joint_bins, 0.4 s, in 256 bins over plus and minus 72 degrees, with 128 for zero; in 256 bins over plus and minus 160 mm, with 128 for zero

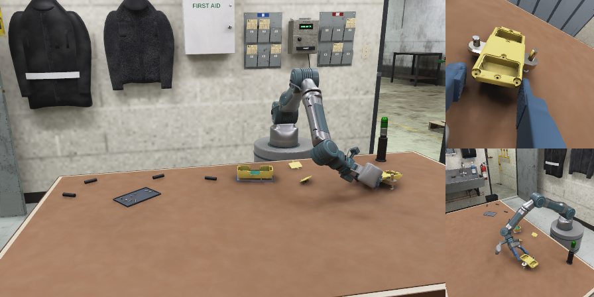R joints -24 54 78 61 72 42, 528 452 27, -42 72 -55, 82 57 12, 78. Torso joints 17. Base. Camera 1917 391 550, -89 -35 -28, -36 93 -2

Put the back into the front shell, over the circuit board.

128 124 128 127 130 132 221 128 128 128 128
